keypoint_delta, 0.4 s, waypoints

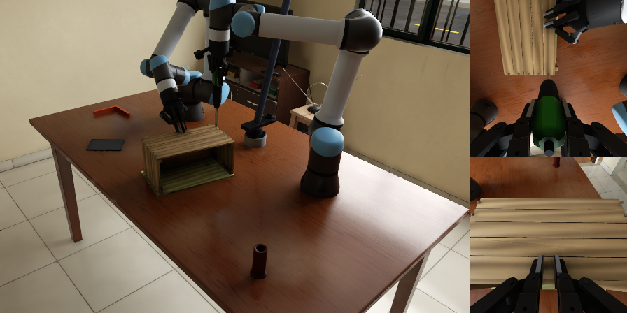R -182 695 1448, 36 70 -61, -86 0 -51, 14. L -44 518 1518, -1 100 -1, -51 0 86, 33. Camera 1638, 2 49 87, 100 -4 0

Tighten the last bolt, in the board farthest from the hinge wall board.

R500502500500500500500500500 L500464495506501494496501511
